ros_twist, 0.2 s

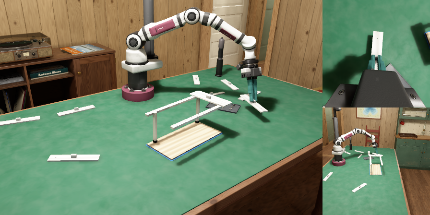R 490 312 76, 35 -13 -93, -32 -95 1, 7. Camera 1231 -710 570, -75 52 -41, 57 82 0

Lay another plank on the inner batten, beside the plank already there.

twist: {linear: {x: -0.014, y: -0.189, z: 0.120}, angular: {x: 0.09, y: 0.21, z: 0.40}}
gripper: {position: 0.000}
